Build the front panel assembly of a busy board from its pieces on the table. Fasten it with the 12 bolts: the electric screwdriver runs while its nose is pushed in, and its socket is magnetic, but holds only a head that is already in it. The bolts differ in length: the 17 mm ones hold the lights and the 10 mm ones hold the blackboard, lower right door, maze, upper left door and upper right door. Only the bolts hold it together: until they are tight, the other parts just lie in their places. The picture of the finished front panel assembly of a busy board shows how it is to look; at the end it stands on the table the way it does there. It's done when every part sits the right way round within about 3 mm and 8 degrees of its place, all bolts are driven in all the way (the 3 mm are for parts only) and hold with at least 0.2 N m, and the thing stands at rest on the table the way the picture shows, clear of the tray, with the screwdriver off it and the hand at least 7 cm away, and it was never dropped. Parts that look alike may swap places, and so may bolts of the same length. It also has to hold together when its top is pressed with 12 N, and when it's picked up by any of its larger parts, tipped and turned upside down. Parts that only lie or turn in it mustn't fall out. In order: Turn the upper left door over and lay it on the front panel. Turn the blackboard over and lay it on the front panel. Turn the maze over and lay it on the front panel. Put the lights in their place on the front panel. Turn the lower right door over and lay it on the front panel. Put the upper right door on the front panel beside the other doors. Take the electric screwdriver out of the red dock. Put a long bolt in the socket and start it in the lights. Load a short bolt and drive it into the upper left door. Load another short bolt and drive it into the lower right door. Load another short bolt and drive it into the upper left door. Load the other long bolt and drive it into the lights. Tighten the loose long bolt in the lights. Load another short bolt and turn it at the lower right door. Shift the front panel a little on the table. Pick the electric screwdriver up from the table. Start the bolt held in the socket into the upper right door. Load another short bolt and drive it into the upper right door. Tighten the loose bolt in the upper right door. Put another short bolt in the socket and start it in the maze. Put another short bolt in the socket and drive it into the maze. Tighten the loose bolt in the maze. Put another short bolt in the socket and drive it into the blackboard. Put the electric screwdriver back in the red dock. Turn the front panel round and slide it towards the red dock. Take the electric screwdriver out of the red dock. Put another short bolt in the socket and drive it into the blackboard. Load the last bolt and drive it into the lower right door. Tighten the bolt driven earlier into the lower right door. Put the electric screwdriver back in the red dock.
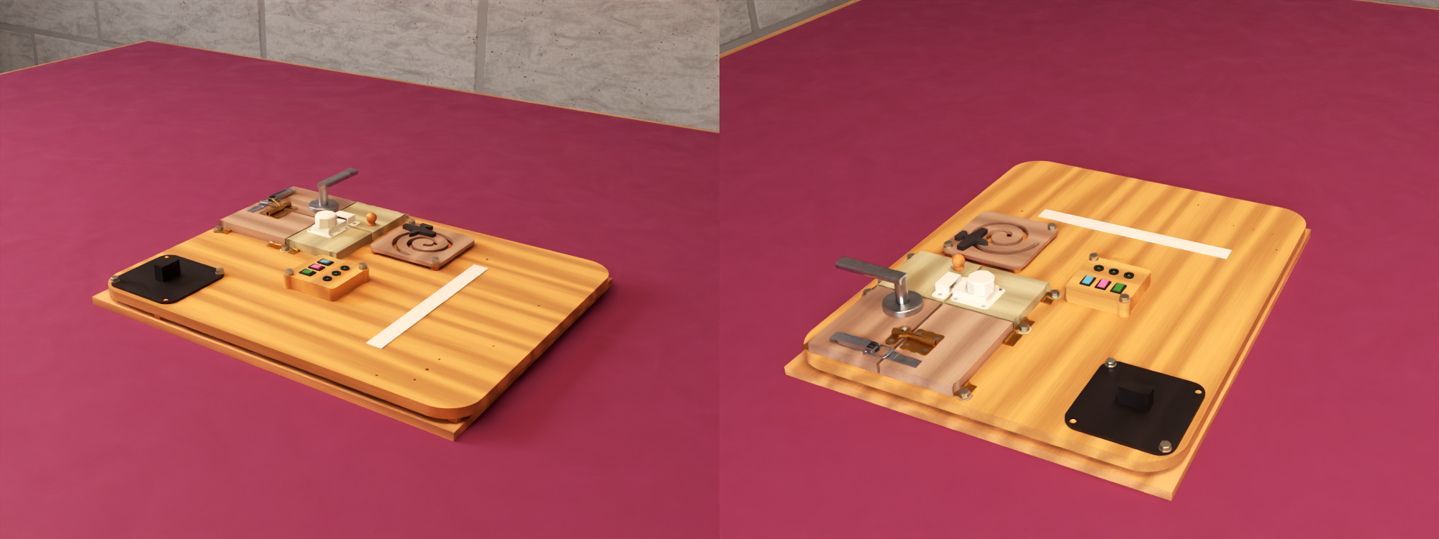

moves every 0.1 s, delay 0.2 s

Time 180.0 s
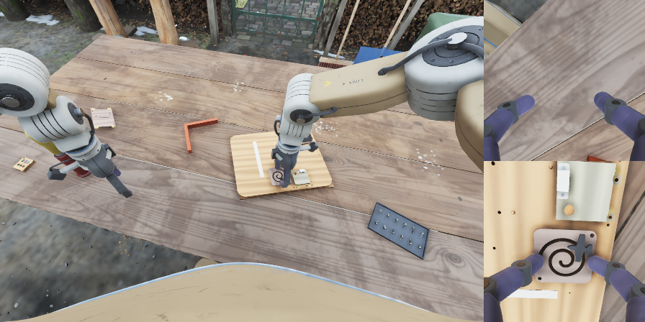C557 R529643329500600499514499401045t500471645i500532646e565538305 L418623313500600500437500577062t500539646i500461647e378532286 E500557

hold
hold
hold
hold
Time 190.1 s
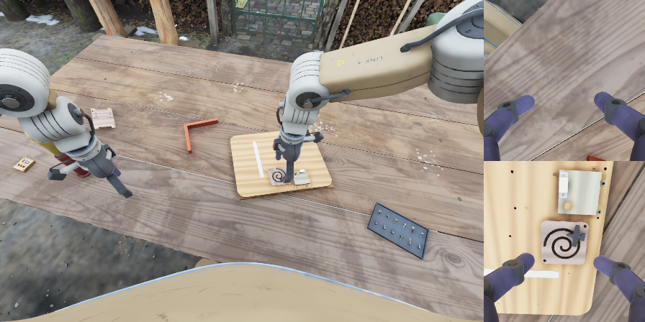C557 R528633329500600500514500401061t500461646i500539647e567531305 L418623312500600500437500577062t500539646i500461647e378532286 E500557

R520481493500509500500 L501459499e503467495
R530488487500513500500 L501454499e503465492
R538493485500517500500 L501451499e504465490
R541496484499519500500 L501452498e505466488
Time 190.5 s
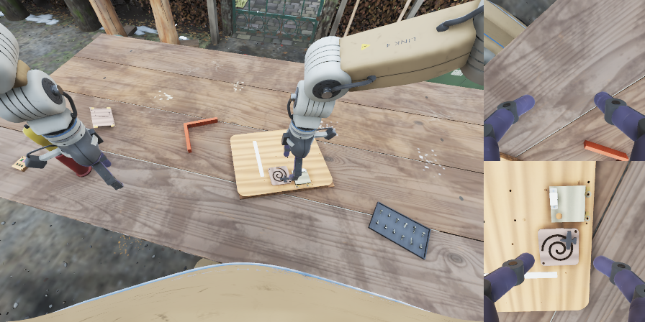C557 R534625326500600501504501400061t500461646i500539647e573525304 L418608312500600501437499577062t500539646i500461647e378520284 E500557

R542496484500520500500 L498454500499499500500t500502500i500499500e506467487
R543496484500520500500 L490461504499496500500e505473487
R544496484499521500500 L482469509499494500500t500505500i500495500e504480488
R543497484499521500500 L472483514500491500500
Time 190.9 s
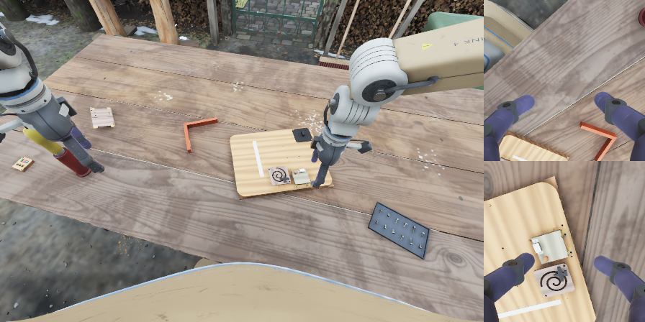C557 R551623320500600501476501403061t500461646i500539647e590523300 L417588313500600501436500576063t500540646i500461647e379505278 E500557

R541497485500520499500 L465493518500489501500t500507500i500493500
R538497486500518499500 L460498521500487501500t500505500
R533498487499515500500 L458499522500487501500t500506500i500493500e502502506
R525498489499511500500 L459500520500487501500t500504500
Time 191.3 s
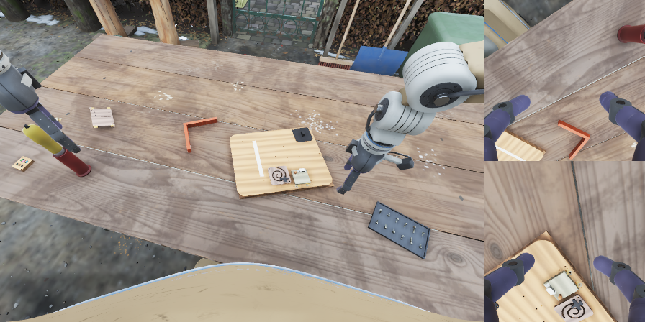C557 R569622314500600501448501415061t500461646i500539647e608523292 L404581320500600500425500567075t500546646i500455647e378500274 E500557

R515498493500507499500 L467500517500489501500t500504500i500495500
R507499496 L476500512500492501500
R502499498500501500500 L485499507501495501500
R500499499 L493499502
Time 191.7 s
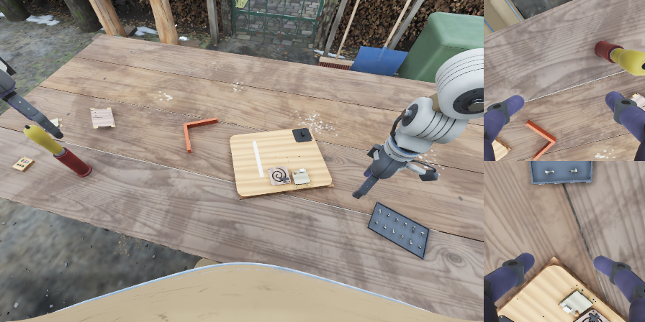C557 R579622310500600501435501424061t500461646i500539647e617524285 L388582329501600499415502552086t500552646i500449647e379502276 E500557

hold
hold
hold
hold
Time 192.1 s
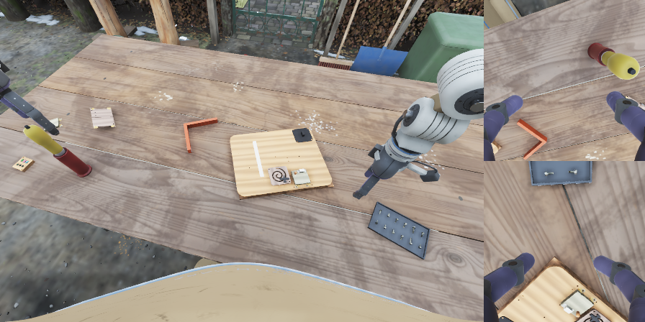C557 R579622310500600501435501424061t500461646i500539647e618524284 L386582330501600500413501550088t500552646i500448647e379503277 E500557

hold
B501503501
B504511503
B508522507
L496501500500500500500 B511534510
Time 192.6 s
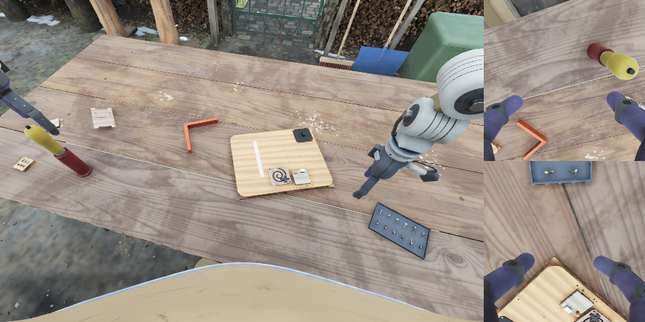C557 R579622310500600501435501424061t500461646i500539647e617524284 L385582330500600500413500550088t500552646i500448647e379503277 E500557

L496501500 B514545513
B517551515
B519557517
B520561518
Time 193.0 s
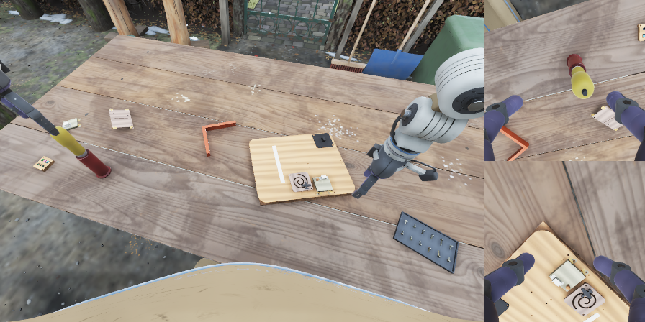C557 R578622310500600501435501424061t500461646i500539647e620524283 L385582330500600500413500550088t500552646i500448647e382503277 E500557

B520561518
B519559518
B517554516
B516548514
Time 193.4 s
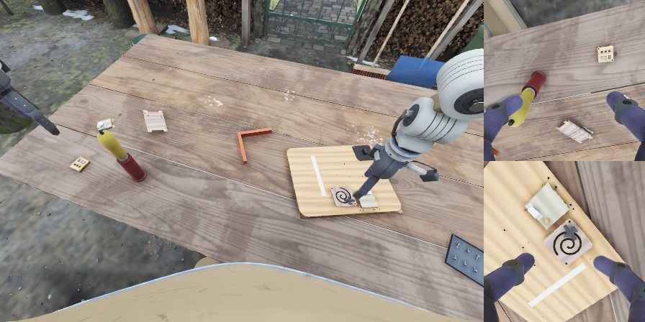C557 R579622310500600500435501424061t500461646i500539647e621524282 L386582330500600500413500550088t500552646i500448647e383503276 E500557

B513538511
B509527508
B505516505
hold
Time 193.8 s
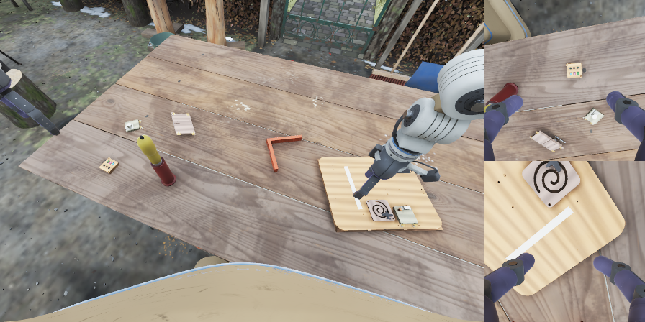C557 R580622310501600501435501424061t500461646i500539647e621524283 L386582330500600500413500550088t500552646i500448647e382503276 E500557

hold
hold
hold
hold
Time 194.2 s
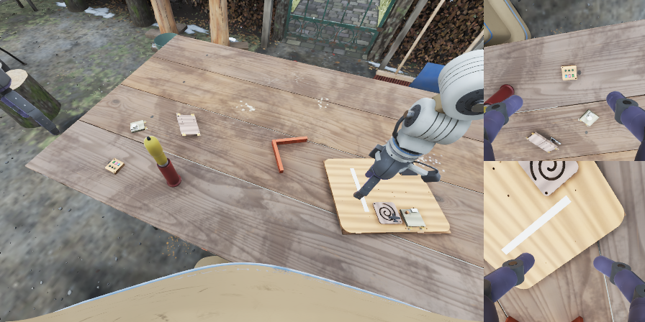C557 R579622310500600501435501424061t500461646i500539647e618524284 L386582330500600500413500550088t500552646i500448647e379503277 E500557

hold
hold
hold
hold
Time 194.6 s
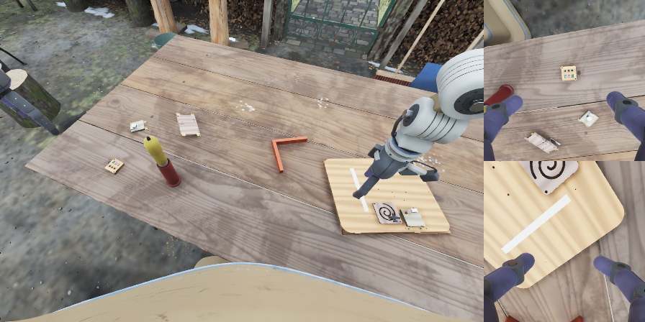C557 R579622310500600501435501424061t500461646i500539647e618524284 L386582330500600500413500550088t500552646i500448647e379503277 E500557

hold
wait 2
L500505499
L500512499
L500524499
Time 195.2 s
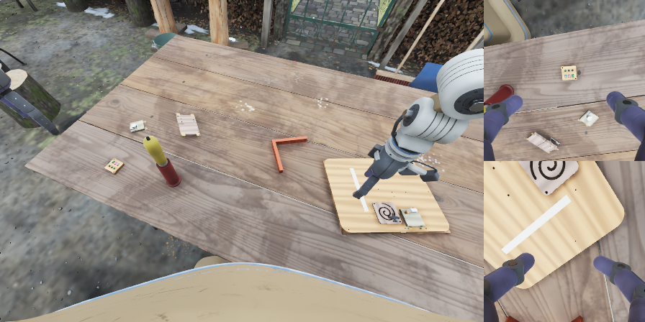C557 R579622310500600501435501424061t500461646i500539647e618524284 L386582330500600500413500550088t500552646i500448647e379503277 E500557

L499534500
L499543501
L499547501e496530510
L499549501e496535510
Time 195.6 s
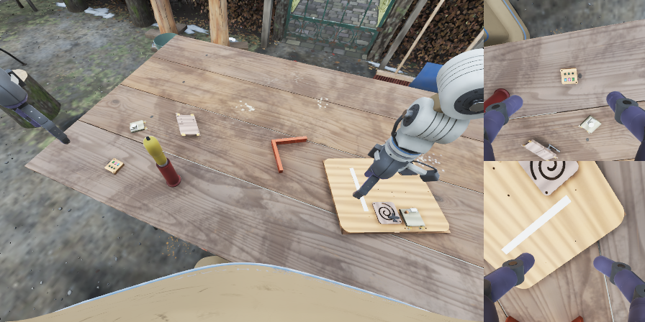C557 R579622310500600501435501424061t500461646i500539647e617524284 L385593331500600500413500550088t500552646i500448647e377508279 E500557

L499549501501501500500e497537510
L499544501
L498540501e502530508
L499530501
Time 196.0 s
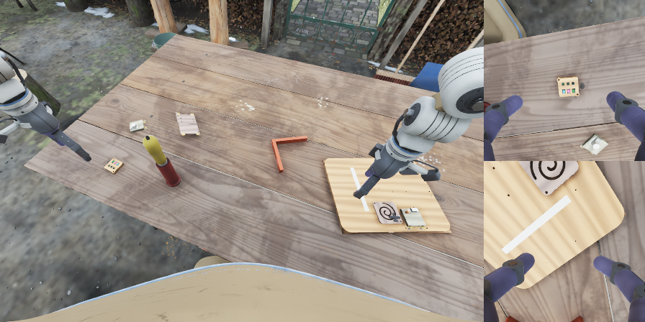C557 R579622310500600501435501424061t500461646i500539647e618524284 L385613332500600499414500550088t500552646i500448647e376521283 E500557

L499519499
L500508499
hold
hold
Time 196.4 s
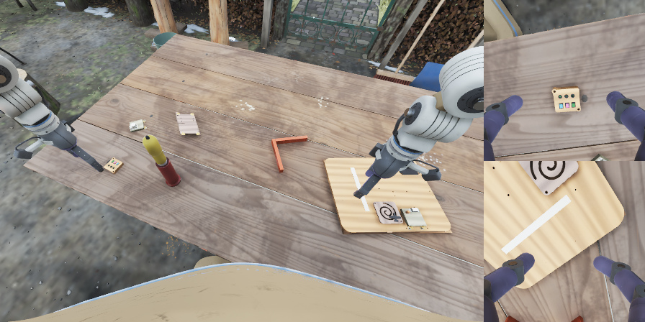C557 R579621310500600501435501424061t500461646i500539647e618523284 L384627332500600500414500551088t500552646i500448647e377530285 E500557

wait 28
Lt500497500i500502500
L502500501t500494500i500504500
L503503504500499500500t500489500i500512500
L505507509t500481499i500526498
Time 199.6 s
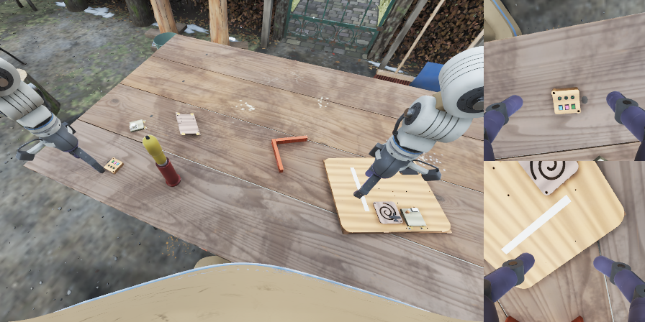C557 R579621310500600501435501424061t500461646i500539647e618523284 L384628332500600500414500551087t500552646i500448647e376531285 E500557

L508511513500498500500t500475496i500536494
L509514514500497500500t500472493i500538489
L509516514t500501501i500496501
L507517511501498500500
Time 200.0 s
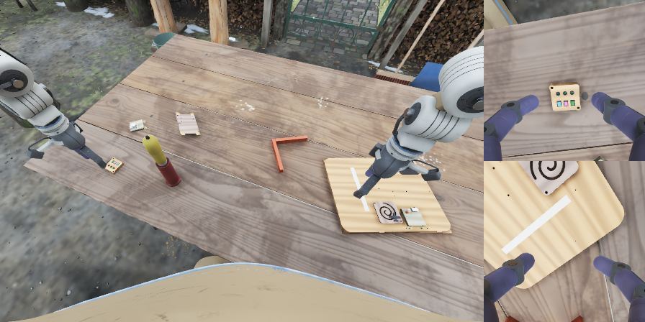C557 R579621310500600501435501424061t500461646i500539647e618523284 L386631336500600499413500549043t500532645i500472645e381533289 E500557

L505516506
L502512503t500505501
L501509500
L501504499500500500500
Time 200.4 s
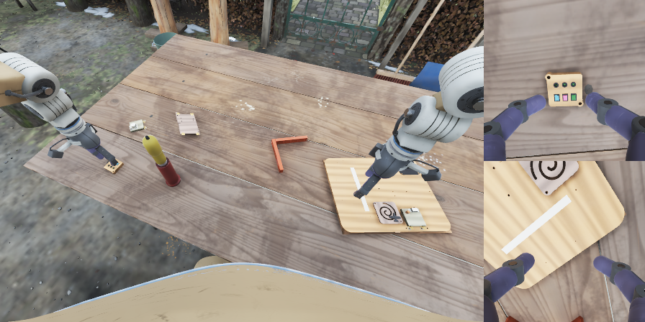C557 R579621310500600501435501424061t500461646i500539647e618523284 L389639341501600500411501546044t500531646i500471646e387540294 E500557

Li500499500
hold
hold
hold
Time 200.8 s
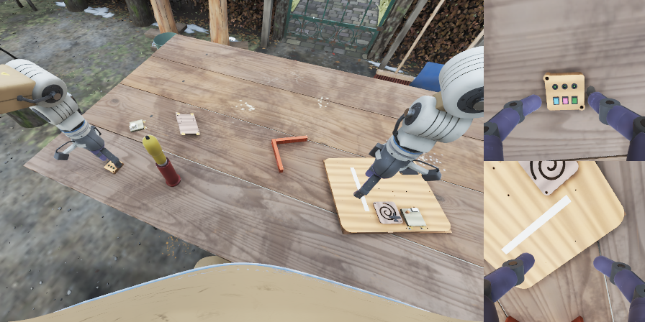C557 R579621310500600501435501424061t500461646i500539647e618523284 L389642342501600499411501546049t500533646i500468646e389542295 E500557

hold
hold
L500499498
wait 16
L500499498
L500502499
L500505499
L500507498
L500506498
